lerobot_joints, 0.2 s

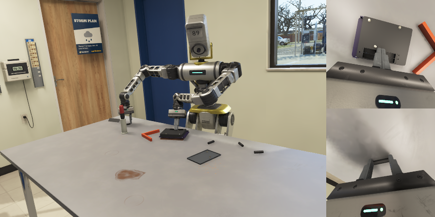R joints 75 105 -109 99 88 -56 -59, 227 -561 22, 0 0 -100, 79 -61 1, 43. L joints 66 -9 -106 104 41 -104 128, 301 -83 46, 50 11 -86, 21 -98 0, 0. Torso joints 389. Base. Camera 1635 713 549, -81 -54 -23, -53 84 -9
{"right_j1.pos": 74.9, "right_j2.pos": 105.2, "right_j3.pos": -109.3, "right_j4.pos": 99.0, "right_j5.pos": 88.2, "right_j6.pos": -55.9, "right_j7.pos": -58.9, "right_grip.pos": 39, "left_j1.pos": 66.4, "left_j2.pos": -9.1, "left_j3.pos": -106.1, "left_j4.pos": 103.9, "left_j5.pos": 40.7, "left_j6.pos": -104.1, "left_j7.pos": 128.0, "left_grip.pos": 0, "t1.pos": 388.8, "forward.pos": 0.0, "left.pos": 0.0, "turn_left.pos": 0.0}

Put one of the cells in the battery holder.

{"right_j1.pos": 74.9, "right_j2.pos": 105.2, "right_j3.pos": -109.2, "right_j4.pos": 99.0, "right_j5.pos": 88.3, "right_j6.pos": -55.9, "right_j7.pos": -58.9, "right_grip.pos": 32, "left_j1.pos": 66.4, "left_j2.pos": -9.1, "left_j3.pos": -106.2, "left_j4.pos": 103.8, "left_j5.pos": 40.7, "left_j6.pos": -104.0, "left_j7.pos": 128.0, "left_grip.pos": 14, "t1.pos": 388.7, "forward.pos": -0.2, "left.pos": 0.0, "turn_left.pos": 0.0}
